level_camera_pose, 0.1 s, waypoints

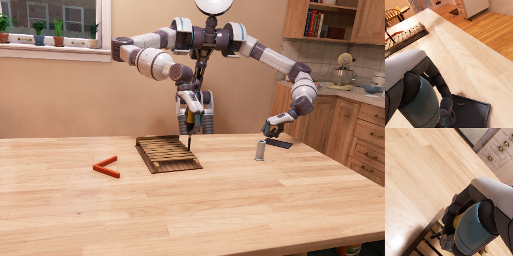R 22 395 1299, -11 99 7, 58 12 -81, 21, tips 21 39 152, 33 79 154, 9 81 154. L 473 507 1610, -13 98 14, 97 10 21, 0, tips 24 -50 133, 28 -65 136, 9 -55 87. Base. Camera 539, 2 29 96, 100 -8 0
R506599575489599507558512419021t500500500i500500500m500500500 L618627653487598514597510521000t500500500i500500500m500500500 B500500500

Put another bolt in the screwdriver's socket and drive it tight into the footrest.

R505600575489599507557512419006t501522493i499493498m500488495 L618627653488598515597509521001t500499500i501502498 B501499500
